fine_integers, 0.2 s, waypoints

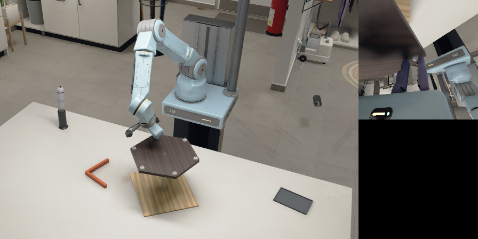R 514 -5 218, -43 15 -89, -49 -86 10, 18. Base. Camera 1850 564 1266, -79 -27 -56, -36 93 6
51352,-491,21849,-29154,8107,7330,1837,0,0,0

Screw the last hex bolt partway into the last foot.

51320,-534,21905,-29159,8099,7234,2113,0,2,0
